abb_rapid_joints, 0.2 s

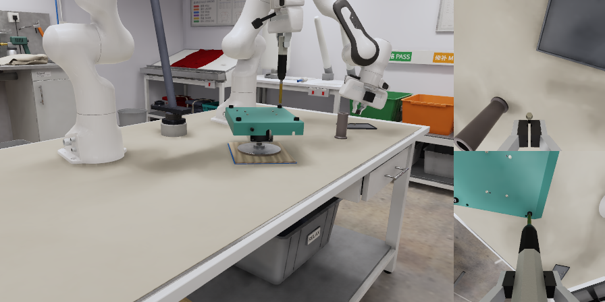R joints -4 18 69 107 -20 64 16, 377 155 346, 3 4 -100, -83 56 0, 28. L joints -6 21 -16 130 22 47 -75, 510 527 90, -16 -26 -95, 56 77 -31, 2. Camera 1067 -962 345, -61 74 -28, 77 64 2
T_ROB_R: MoveAbsJ [-4.3,18.4,69.0,107.1,-19.8,64.2,15.6], vmax, fine, tool0;
T_ROB_R: g_MoveTo 28.0;
T_ROB_L: MoveAbsJ [-6.5,20.9,-16.1,129.6,21.9,47.4,-75.3], vmax, fine, tool0;
T_ROB_L: g_MoveTo 2.4;

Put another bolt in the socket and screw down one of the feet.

T_ROB_R: MoveAbsJ [-4.2,18.6,68.9,107.2,-19.8,64.2,15.6], vmax, fine, tool0;
T_ROB_R: g_MoveTo 0.1;
T_ROB_L: MoveAbsJ [-3.2,21.3,-18.5,127.8,24.1,52.2,-66.4], vmax, fine, tool0;
T_ROB_L: g_MoveTo 5.2;
